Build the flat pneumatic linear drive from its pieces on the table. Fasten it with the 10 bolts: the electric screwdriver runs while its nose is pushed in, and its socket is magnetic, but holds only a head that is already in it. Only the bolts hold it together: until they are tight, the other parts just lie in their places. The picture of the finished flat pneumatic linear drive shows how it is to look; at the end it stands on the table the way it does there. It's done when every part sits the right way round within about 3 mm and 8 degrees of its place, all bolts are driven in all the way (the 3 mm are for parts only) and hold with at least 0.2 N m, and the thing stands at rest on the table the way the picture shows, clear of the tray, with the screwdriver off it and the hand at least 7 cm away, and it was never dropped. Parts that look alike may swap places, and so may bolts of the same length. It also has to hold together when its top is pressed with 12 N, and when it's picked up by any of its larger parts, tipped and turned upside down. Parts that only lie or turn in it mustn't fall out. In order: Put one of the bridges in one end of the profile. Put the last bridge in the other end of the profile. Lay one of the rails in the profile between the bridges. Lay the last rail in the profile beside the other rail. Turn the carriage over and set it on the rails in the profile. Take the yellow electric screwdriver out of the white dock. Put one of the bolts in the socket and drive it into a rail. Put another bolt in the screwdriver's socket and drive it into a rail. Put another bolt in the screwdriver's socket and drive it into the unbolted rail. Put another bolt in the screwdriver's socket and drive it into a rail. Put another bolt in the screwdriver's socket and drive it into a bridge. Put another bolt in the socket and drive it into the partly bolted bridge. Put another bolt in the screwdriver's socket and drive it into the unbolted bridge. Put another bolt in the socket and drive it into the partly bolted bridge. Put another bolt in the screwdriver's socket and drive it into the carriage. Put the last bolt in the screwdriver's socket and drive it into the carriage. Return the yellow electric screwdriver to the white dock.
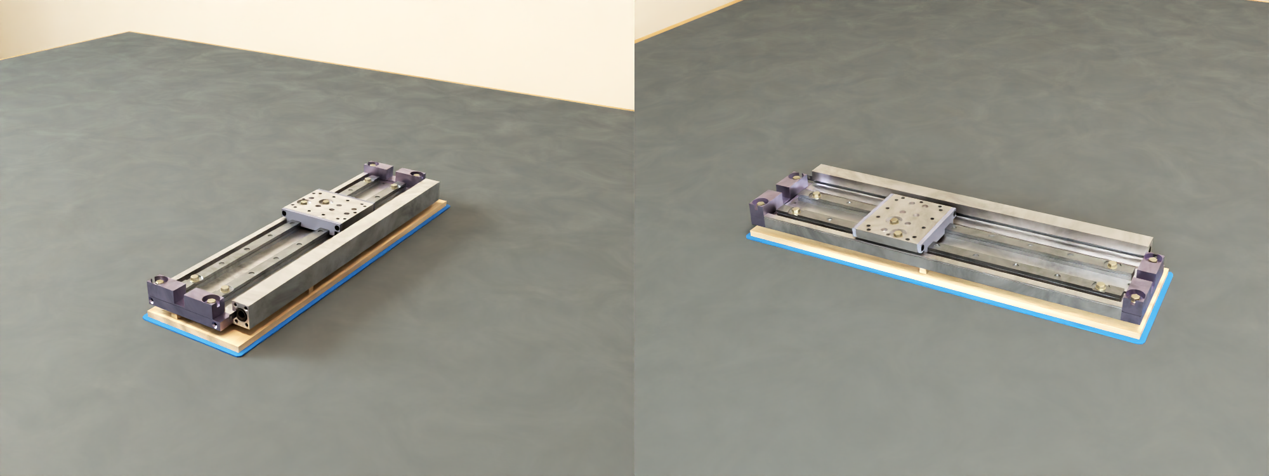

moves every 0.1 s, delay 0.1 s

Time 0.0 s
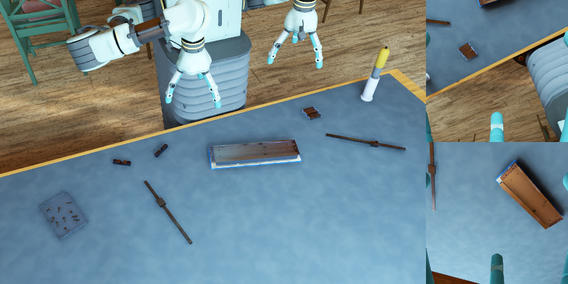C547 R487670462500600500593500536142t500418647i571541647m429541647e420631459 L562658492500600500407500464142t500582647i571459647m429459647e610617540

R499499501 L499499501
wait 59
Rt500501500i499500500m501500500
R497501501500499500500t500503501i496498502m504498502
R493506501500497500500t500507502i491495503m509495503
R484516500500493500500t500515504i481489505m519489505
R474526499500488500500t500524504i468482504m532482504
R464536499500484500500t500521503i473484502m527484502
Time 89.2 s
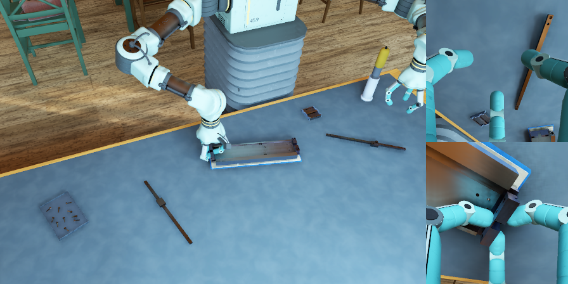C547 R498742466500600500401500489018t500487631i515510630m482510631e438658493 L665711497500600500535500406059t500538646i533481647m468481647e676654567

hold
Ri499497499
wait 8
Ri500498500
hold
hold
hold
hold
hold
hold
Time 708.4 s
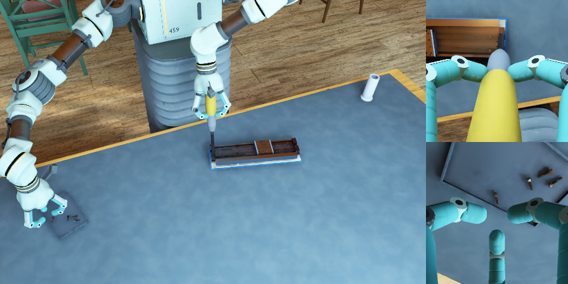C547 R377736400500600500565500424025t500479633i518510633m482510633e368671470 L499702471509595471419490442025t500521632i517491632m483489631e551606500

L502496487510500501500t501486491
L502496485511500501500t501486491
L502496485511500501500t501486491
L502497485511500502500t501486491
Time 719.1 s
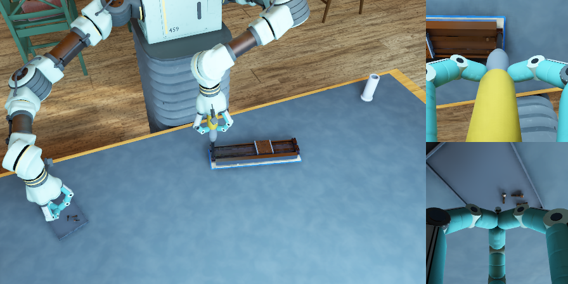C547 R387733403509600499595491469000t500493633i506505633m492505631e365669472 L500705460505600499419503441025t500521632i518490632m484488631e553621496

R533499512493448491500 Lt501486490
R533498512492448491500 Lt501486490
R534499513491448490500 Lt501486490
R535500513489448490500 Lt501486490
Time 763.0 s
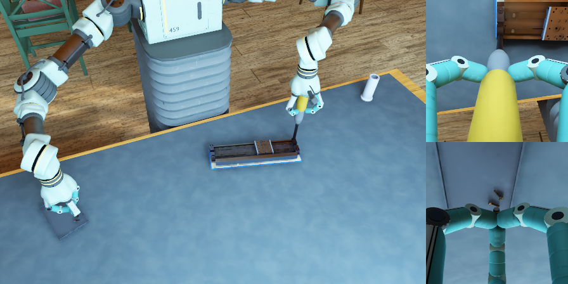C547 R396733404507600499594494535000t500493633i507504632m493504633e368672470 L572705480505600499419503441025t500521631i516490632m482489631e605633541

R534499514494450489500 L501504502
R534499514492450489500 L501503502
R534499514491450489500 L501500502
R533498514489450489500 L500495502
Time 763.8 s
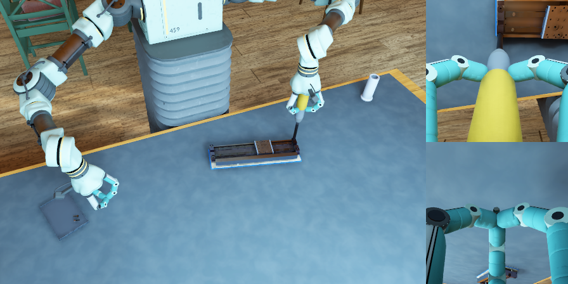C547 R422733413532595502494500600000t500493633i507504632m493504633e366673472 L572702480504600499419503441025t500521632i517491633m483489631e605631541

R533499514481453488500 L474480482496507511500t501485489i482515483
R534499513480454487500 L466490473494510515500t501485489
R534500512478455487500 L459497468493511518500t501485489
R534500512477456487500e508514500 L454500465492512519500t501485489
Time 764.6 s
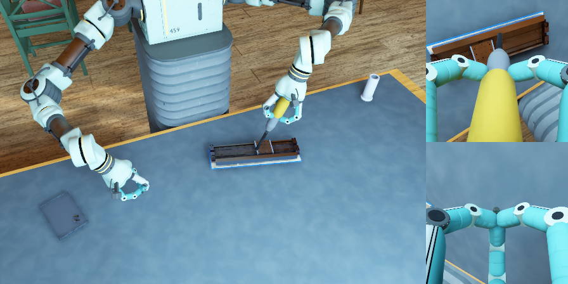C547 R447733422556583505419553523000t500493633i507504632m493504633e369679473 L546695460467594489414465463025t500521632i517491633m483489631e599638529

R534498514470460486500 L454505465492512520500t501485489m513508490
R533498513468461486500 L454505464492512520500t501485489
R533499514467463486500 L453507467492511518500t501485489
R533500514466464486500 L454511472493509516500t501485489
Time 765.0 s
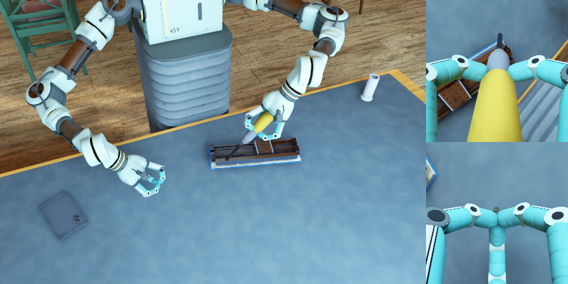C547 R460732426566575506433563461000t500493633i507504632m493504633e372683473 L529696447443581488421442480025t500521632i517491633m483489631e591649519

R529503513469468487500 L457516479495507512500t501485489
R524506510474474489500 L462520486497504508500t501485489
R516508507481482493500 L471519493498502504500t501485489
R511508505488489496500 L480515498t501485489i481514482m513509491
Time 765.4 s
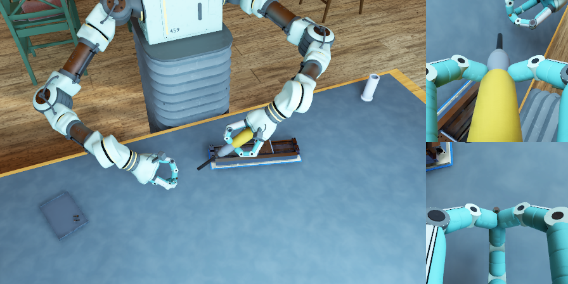C547 R471733430575566507467546418000t500493633i507504632m493504633e375689474 L513702437429570490431429492025t500521632i517491633m483489631e580659510

R505506503494495498500 L489508501t501485489
Lt501485489
Lt501485489i480514481
L501498502t501485489
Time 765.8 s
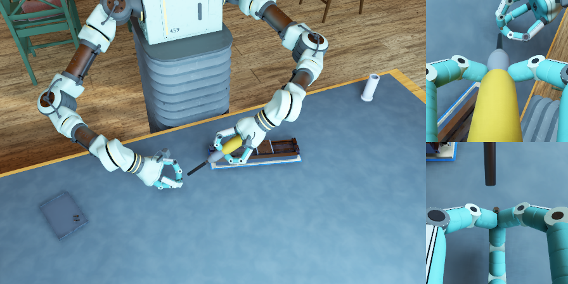C547 R474736431576564508477538410000t500493633i507504632m493504633e377691475 L507706436428569490431428493025t500521632i517491633m482489632e577663508

Lt501485489
Lt501485489
Lt501485489
Lt501485489
Lt501485489
Lt501485489
Lt501485489
Lt501485489
Lt501485489
Lt501485489
Lt501485489
Lt501485489
Lt501485489m514509490
Lt501485489
Lt501485489
Lt501485489
Lt501485489
Lt501485489
Lt501485489
Lt501485489
Lt501485489
Lt501485489
Lt501485489
R503497503 Lt501485489
R507495505 Lt501485489
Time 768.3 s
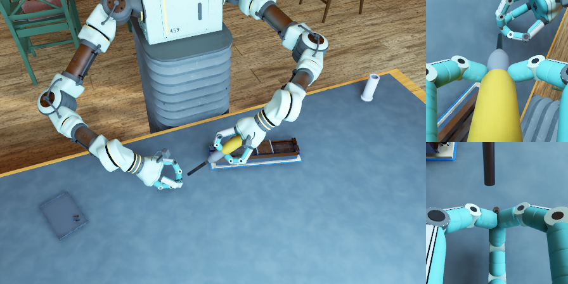C547 R474736431576564508477538410000t500493633i507504632m493504633e377691475 L507707437428569489431428493025t500521632i517491632m482489632e577663508

R511493507 Lt501485489
R512492507 Lt501485489
R510492506 Lt501485489
R506494503 Lt501485489
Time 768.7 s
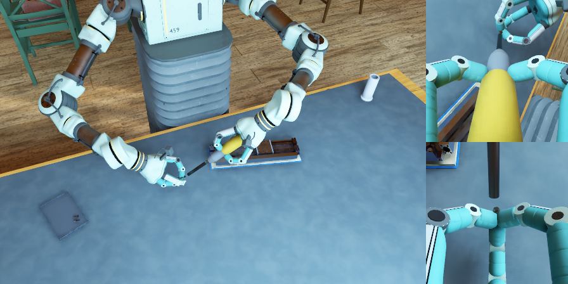C547 R477735433576564508477538410000t500493633i507504632m493504633e378691474 L507707437428569489431428493025t500521632i517491632m482489632e577663508

R503494502 Lt501485489
Lt501485489
R501496501 Lt501485489
R502498501 Lt501485489
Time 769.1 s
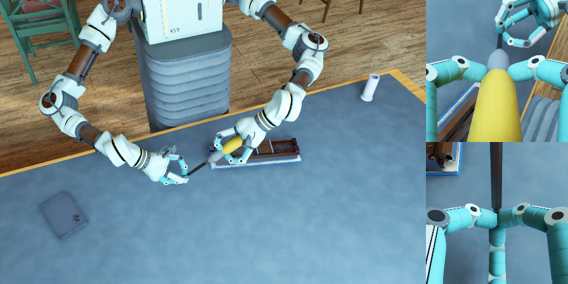C547 R478733433576564508477538410000t500493632i507504632m493504633e379691473 L507706436428569489431428493025t500521632i517491632m482489632e577663508

Lt501485489
R503499501 Lt501485489
R502499501 Lt501485489
R502499501 Lt501485489
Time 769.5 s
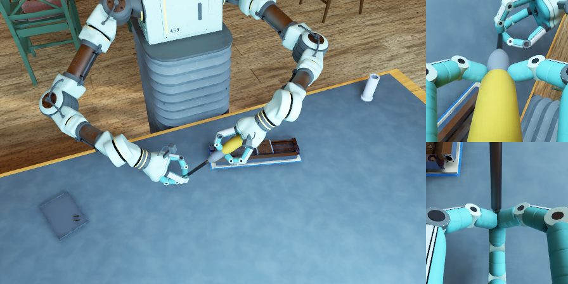C547 R479733433576564508477538410000t500493632i507504632m493504633e379691473 L507706436428569489431428493025t500521632i517491632m482489632e577663508

R501498501500500504500i497496497 Lt501485489
R501497501500501508500 Lt501485489
R500496501500502512500 L500498502504496500500t501485489
R500496502500502513500 L500498502510491501500t501485489
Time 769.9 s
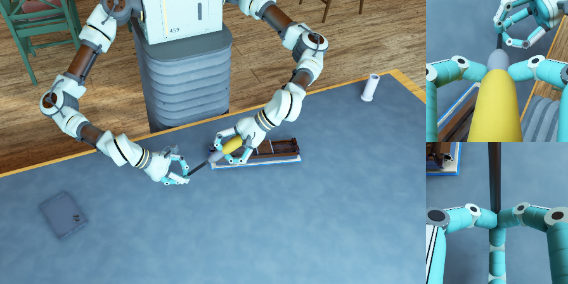C547 R479733433574567508475537411000t500493633i507504632m493504633e380690472 L507706436428569489431428493025t500521632i517491632m482489632e577663508

R500496502500502514500 L500498502516485502500t501485489
R500496502501502514500 L500498502521481502500t501485489
R500496502501502510500 L500498502524479502500t501485489
L500497502525477502500t501485489
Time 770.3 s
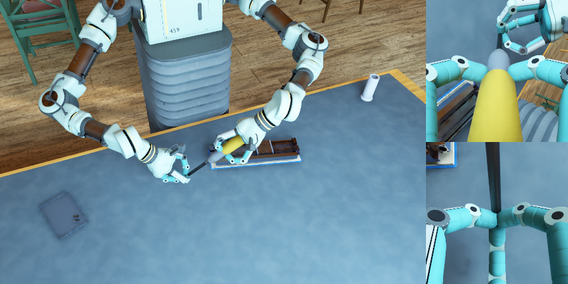C547 R478733433562578506467533411000t500493633i508503632m493504633e383685467 L507707437429570490436430470025t500521632i517491632m482489632e577662508

R500497501500500502500 L500498502526477503500t501485489
L500498502526476503500t501485489
L501498502526476502500t501485489
R500498502 L500498502526476502500t501485489
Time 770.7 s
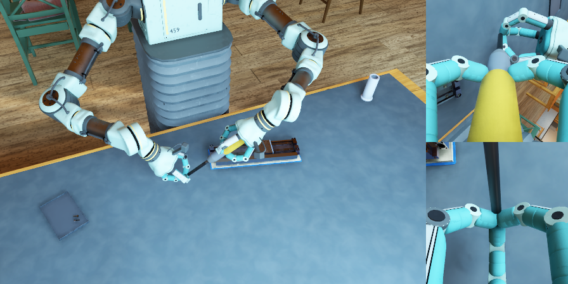C547 R478733433558581506465532412000t500492633i508503632m493504633e384683466 L507706437429570492453444432025t500521632i517491632m482489632e576661507

L500498502526476502500t501485489i480514481
R500498502 L500498502526476502500t501485489
R501498502 L500498502526476502500t501485489
R502498501 L500498502526476502500t501485489
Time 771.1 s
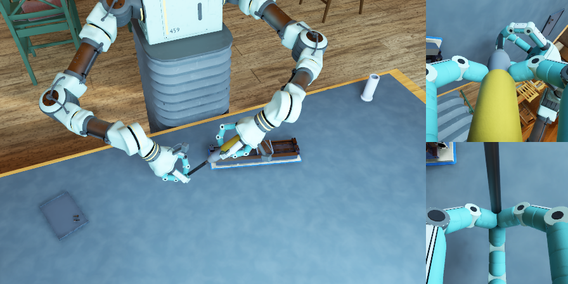C547 R478733433558581506465532412000t500492633i508503633m493504633e384683466 L507706437429570494479470407025t500521632i516491632m482490632e576660506

L500498502526477502500t501485489
R501497500 L500498502525478502500t501485489
R501496501 L499498502524479502500t501485489
R501496502 L499499502522480502500t501485489
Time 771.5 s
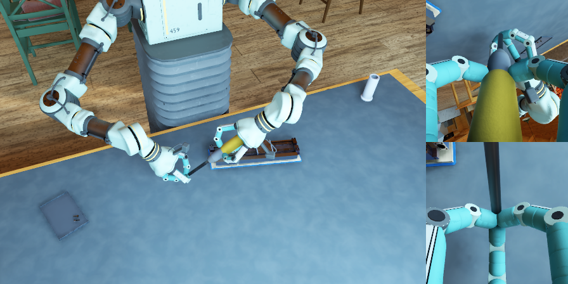C547 R479733433558581507465532412000t500492633i508503633m493504633e384683466 L507706437429570496508502400025t500521632i516491632m482490632e575659506

R502496502 L500499502518483502500t501485489
R503496502 L500499502514487501500t501485489
L500499502509492500500t501485489
hold
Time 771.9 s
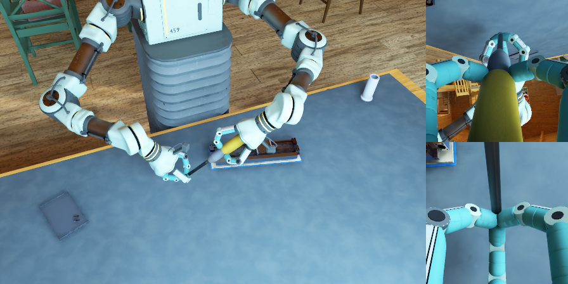C547 R479732433558582506465532412000t500493633i508503633m493504633e384683466 L507706437428569496530526408025t500521632i516491632m482490631e575659506

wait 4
Ri496497496
hold
hold
R501497502
R500497502m504497497
R500498502t500503498i497497497m503498498
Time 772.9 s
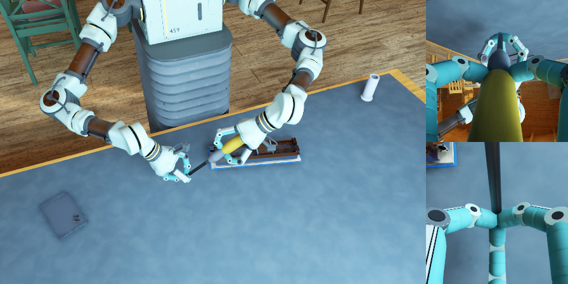C547 R479732434558582506465532412000t500493633i508503633m493504633e384683466 L507706436428569496533530411025t500521632i516491632m482490631e575659505

R499499502i498498497
R497501502t500502498i498499498m502498499
R494502501
R492505500t500502499i498499499 Lt501485489
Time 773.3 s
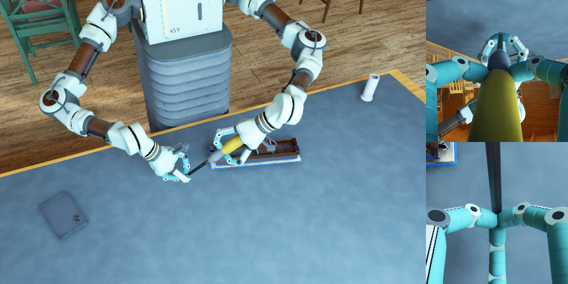C547 R478733434558581506465532412000t500493633i508504633m493504633e384683466 L507706437428569497533530410025t500521632i516491632m482490632e574659505

R489507499t500502499i499499499 Lt501485489
R489509500t500501499i499500499m502499499 Lt501485489
R490508500t500501499i498500499 Lt501485489
R494505501 Lt501485489
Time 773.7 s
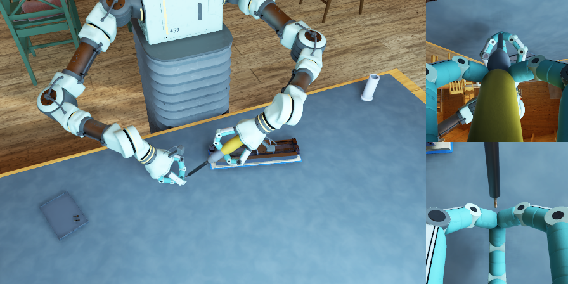C547 R475736433558581506465532412000t500493633i508503632m493504633e382684467 L507706437428569497533530410025t500521632i516491632m482490632e574659505

R501497502 Lt501485489
R504495502 Lt501485489
Lt501485489
Lt501485489
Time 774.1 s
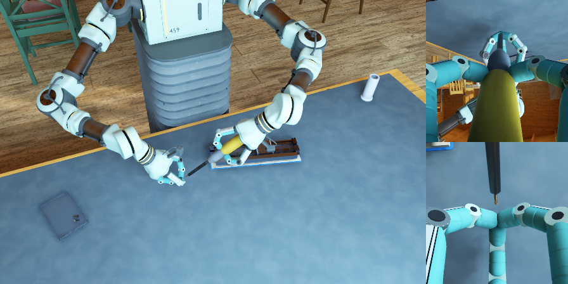C547 R475736433558581506465532412000t500493633i507504632m493504633e381684468 L507706437428569497533530410025t500521632i516491632m482490632e574659505

Lt501485489
Lt501485489
R499500501 Li480513481
R498501501i499500500 Lm514509490
R496502501
R496502501
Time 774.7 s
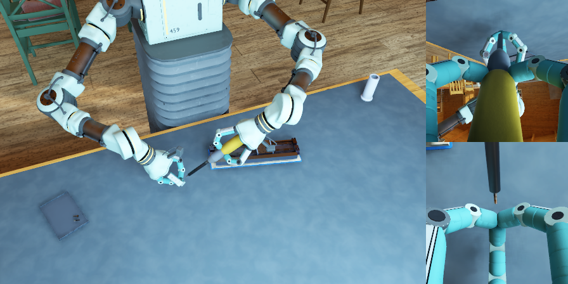C547 R474736433558581506465532412000t500493633i507504632m493504633e381684468 L507706437428569497533530410025t500521632i516491632m482490632e574659505

R497501501 Li480514481
R499500501
hold
hold
hold
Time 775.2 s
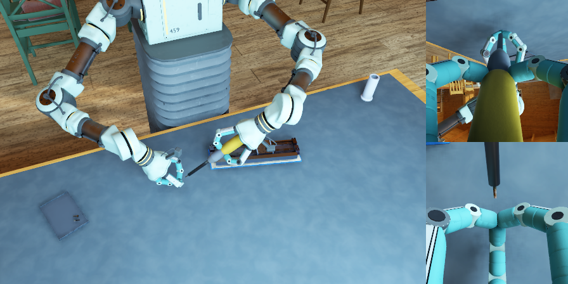C547 R473737433558581506465532412000t500493633i507504632m493504633e380684468 L507706437428569497533530410025t500521632i516491632m482490632e574659505

hold
hold
hold
hold
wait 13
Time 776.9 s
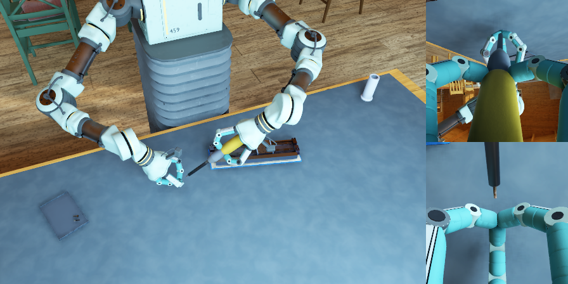C547 R473737433558581506465532412000t500493633i507504632m493504633e380684468 L507706437428569497533530410025t500521632i516491632m482490632e574659505

hold
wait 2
R500498501t500503498i497499498m503498497 L501498502
R496495500t500507495i491496493m510494492 L505495503
R490491498501502500500t500510493i488494490m513492489 L510491505498501499500
